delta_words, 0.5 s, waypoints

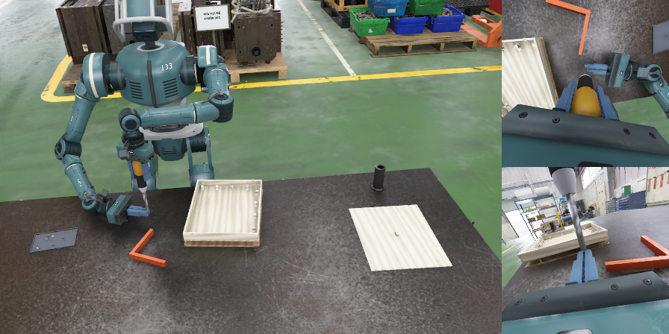R -414 973 1216, 98 0 -22, -22 0 -98, 2. L -403 817 1213, -1 100 -1, -94 -1 35, 36. Base. Camera 1035, -2 55 84, 100 4 0

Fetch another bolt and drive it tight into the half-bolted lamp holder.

R right 1 up 3 tipaway 0 close 2 L down 3 tipaway 0 close 36 B500500500
